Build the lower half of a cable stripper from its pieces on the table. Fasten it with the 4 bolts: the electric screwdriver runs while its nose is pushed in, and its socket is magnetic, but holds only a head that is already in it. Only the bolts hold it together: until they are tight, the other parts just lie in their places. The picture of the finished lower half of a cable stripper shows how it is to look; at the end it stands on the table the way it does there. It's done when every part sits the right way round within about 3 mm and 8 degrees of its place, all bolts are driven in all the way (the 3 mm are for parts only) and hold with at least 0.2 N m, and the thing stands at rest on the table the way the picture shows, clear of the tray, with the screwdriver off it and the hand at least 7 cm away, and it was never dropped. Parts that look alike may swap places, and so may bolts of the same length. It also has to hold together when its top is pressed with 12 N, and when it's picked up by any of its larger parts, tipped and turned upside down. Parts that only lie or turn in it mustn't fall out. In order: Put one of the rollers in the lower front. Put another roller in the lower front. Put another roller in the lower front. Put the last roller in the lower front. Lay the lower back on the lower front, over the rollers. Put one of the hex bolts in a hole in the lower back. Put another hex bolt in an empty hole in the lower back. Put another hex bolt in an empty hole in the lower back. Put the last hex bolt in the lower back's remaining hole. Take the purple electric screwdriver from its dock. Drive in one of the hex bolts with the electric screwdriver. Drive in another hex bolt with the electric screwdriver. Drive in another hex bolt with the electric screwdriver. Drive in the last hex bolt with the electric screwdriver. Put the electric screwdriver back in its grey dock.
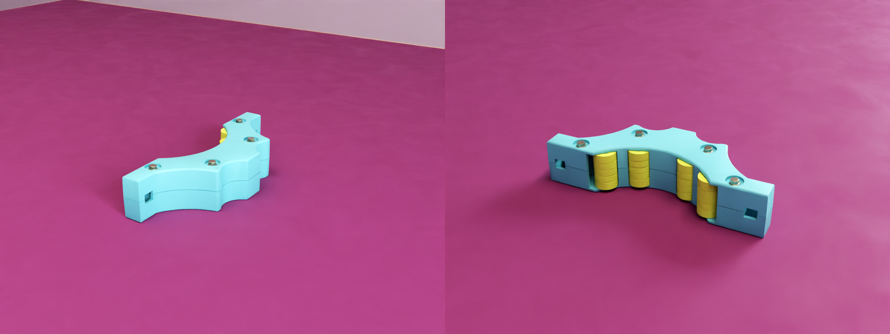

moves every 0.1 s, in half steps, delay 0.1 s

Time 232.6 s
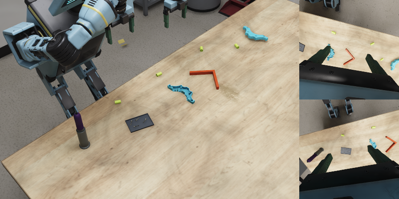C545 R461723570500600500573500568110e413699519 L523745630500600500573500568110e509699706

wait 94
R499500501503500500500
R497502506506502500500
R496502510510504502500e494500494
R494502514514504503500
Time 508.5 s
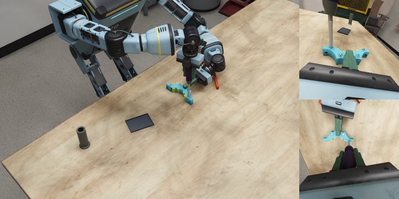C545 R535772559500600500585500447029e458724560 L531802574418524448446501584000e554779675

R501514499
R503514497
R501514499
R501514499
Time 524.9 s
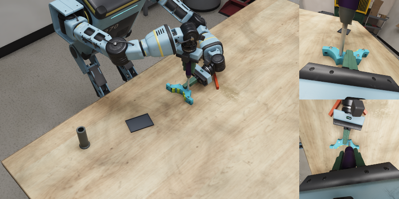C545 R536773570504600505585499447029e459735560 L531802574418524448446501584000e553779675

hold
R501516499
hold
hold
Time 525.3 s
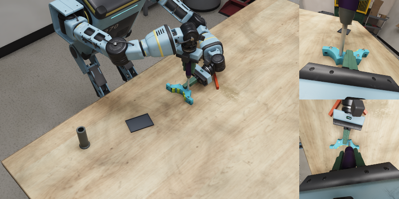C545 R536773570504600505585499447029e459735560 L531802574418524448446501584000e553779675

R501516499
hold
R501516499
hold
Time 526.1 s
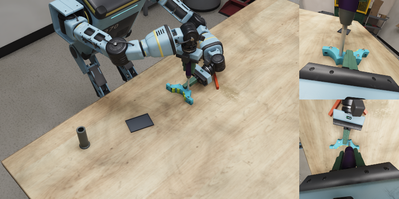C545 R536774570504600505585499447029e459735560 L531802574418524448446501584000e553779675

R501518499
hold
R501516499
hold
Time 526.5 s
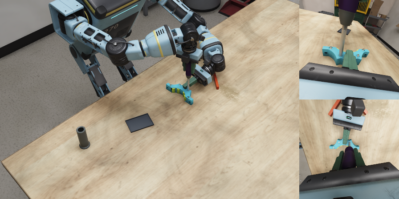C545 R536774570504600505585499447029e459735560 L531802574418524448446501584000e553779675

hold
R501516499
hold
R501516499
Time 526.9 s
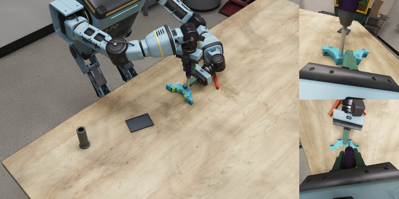C545 R536774570504600505585499447029e459735560 L531802574418524448446501584000e554779675

hold
R501516499
hold
R500516497
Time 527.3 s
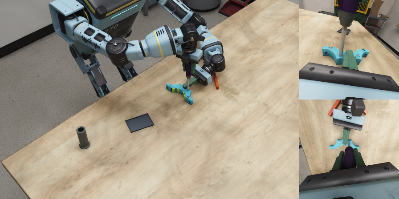C545 R536774570504600505585499447029e459735560 L531802574418524448446501584000e554779675

hold
R501516499
R501516499
hold
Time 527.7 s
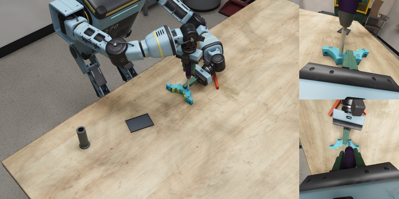C545 R536774570504600505585499447029e459736560 L531802574418524448446501584000e553779675

R501516499
hold
R501516499
hold
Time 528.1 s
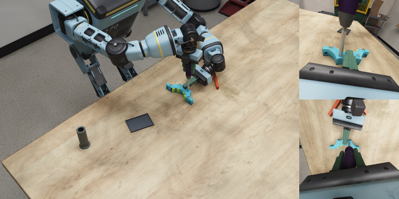C545 R536775570504600505585499447029e459736560 L531802574418524448446501584000e553779675

R501518499
hold
R501516499
hold
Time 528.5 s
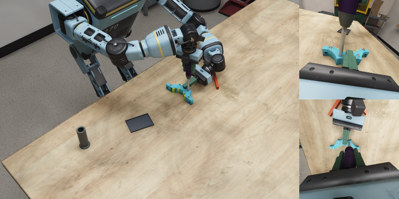C545 R536775570504600505585499447029e459736560 L531802574418524448446501584000e553779675

hold
hold
hold
Re538636572
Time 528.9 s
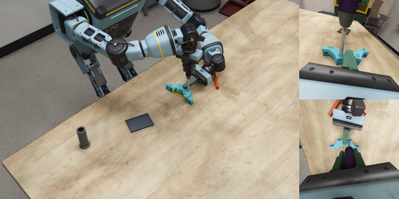C545 R536775570504600505585499447029e459736560 L531802574418524448446501584000e554779675

hold
R499516493
hold
R500514494
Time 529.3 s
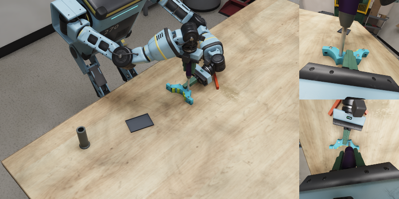C545 R536775570504600504585499447029e464751568 L531802574418524448446501584000e554780675

R501510499e496498496
R501506499
R500500497e497488491
R500494500
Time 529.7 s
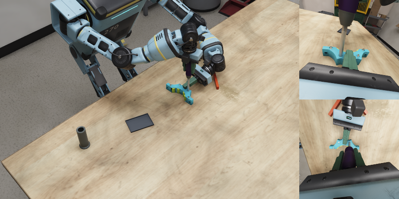C545 R536774570504600505585499447029e463751568 L531802574418524448446501584000e554780675

R500486500e499482493
R500476500
R499470499e500470492
R496472499e494472486
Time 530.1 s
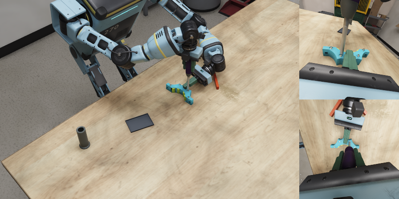C545 R535769570503600505585500447029e463746566 L531802573418524448446501584000e554780675

R489472500e489476483
R480476508e483482477
R473482515e479488476
R472492520e479496476
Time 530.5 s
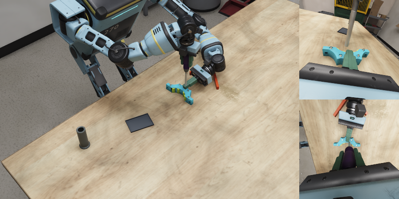C545 R532765572504600505585500447029e461742563 L531802573418524448446501584000e554780675

R474502525e479498479
R480514528e482500481
R486516525e486498486
R493522518e492500491
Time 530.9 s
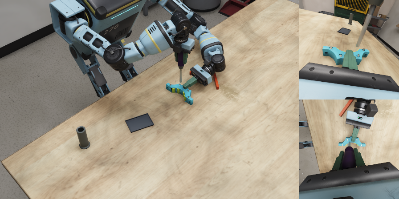C545 R527765578503600505585500447029e456741558 L531802573418524448446501584000e554779675

R501518510
R504516504e497496497
R506512500
hold
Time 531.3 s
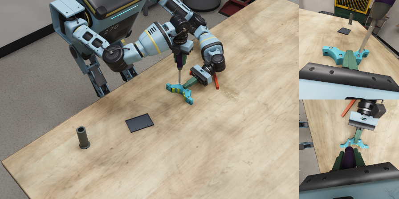C545 R526769580503600505585500447029e455741556 L531802573418524448446501584000e554779675

hold
hold
R501500499
hold
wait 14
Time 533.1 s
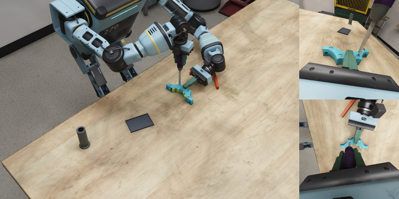C545 R526769580503600505585500447029e455741556 L531802573418524448446501584000e554779675

hold
R501502499
R501506499
R503508497
R503508497
R501510499
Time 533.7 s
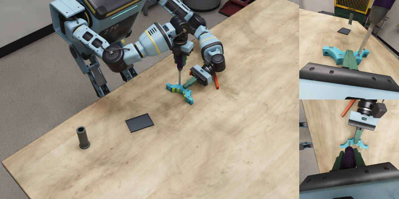C545 R526771580503600505585500447029e455742556 L531802573418524448446501584000e554779675

R501512499
R501512499
R501516499
hold
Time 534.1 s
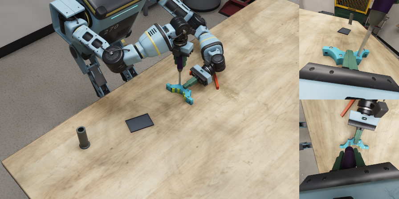C545 R526772580504600505585500447029e455743556 L531802573418524448446501584000e554779675

R503512497
R503512497
R501514496
hold
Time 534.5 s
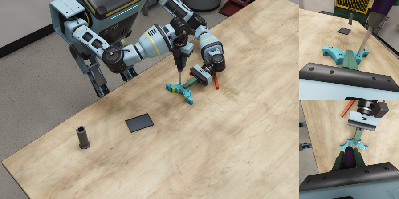C545 R526772580504600505585499447029e455743556 L531802573418524448446501584000e554779675

R503514500
hold
hold
R501516499
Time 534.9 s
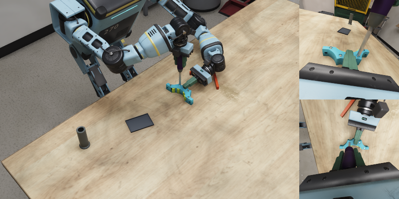C545 R526772580504600505585499447029e454743556 L531802574418524448446501584000e554779675

hold
hold
hold
hold
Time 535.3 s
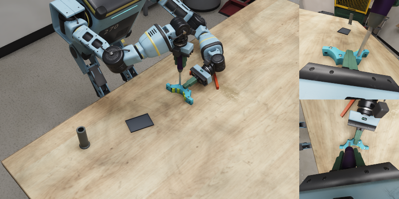C545 R526772580504600505585499447029e455743557 L531802574418524448446501584000e554779675

hold
hold
hold
hold
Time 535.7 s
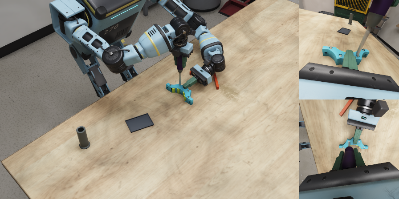C545 R526772579503600504585499447029e455743556 L531802573418524448446501584000e554779675

hold
hold
hold
R500516500
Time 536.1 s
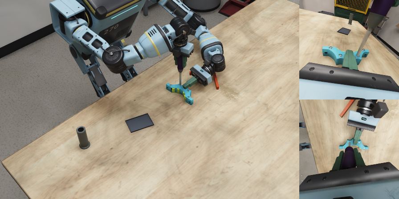C545 R526773579504600504585499447029e455743556 L531802574418524448446501584000e554779675

hold
hold
R503514494
hold
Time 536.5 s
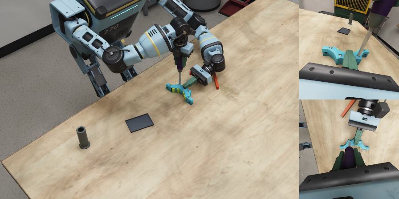C545 R527773580504600506585500447029e455743557 L531802574418524448446501584000e554779675

R500516500
hold
hold
hold
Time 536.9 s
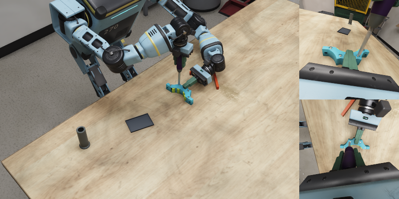C545 R526773581503600507585501447029e455744556 L531802574418524448446501584000e554779675

hold
hold
hold
hold
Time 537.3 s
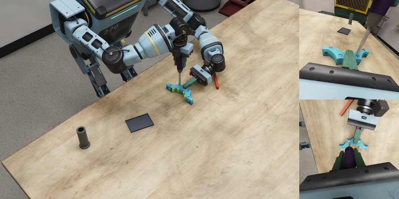C545 R526773580503600505585500447029e455743557 L531802574418525448446501584000e554779675

hold
hold
hold
hold
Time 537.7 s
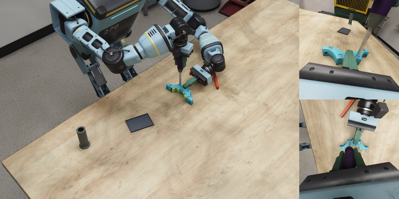C545 R526773580505600504585498447029e454743556 L531802574418524448446501584000e554779675

hold
hold
hold
hold
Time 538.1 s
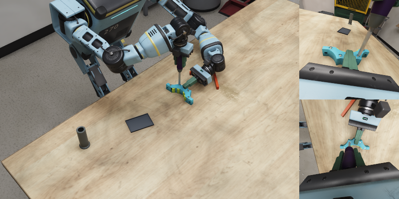C545 R527773580504600506585499447029e454743556 L531802574418524448446501584000e554779675

hold
hold
hold
hold
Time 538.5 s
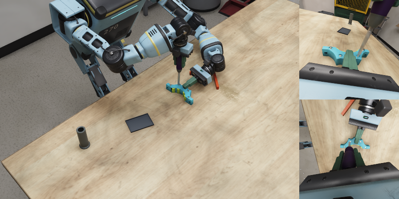C545 R526773581502600507585502448029e455744557 L531802574418524448446501584000e554779675

hold
hold
hold
hold
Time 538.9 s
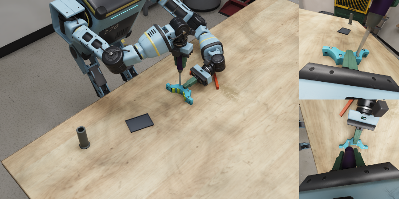C545 R526773579504600504585499447029e454743556 L531802573418524448446501584000e554779675

hold
hold
hold
hold
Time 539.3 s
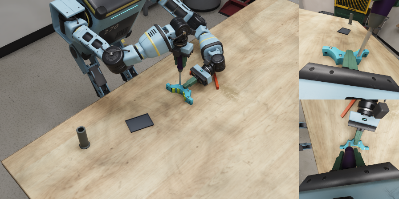C545 R527773580505600506585499447029e454744556 L531802574418524448446501584000e554779675

hold
hold
Re515580535
hold
